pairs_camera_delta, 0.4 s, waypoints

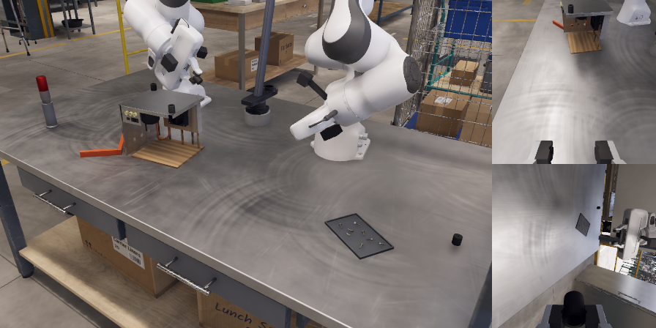R -141 -242 1163, 65 74 -14, 47 -55 -69, 19. L 133 -90 1001, -66 29 70, 58 -39 71, 38. Camera 1408, 0 -88 -48

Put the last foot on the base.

R: position x=-6 y=-14 z=+66 rotation rx=+14.2 ry=-10.1 rz=+17.1 grip=-18 | L: position x=+125 y=+70 z=-11 rotation rx=-14.2 ry=+9.5 rz=-17.8
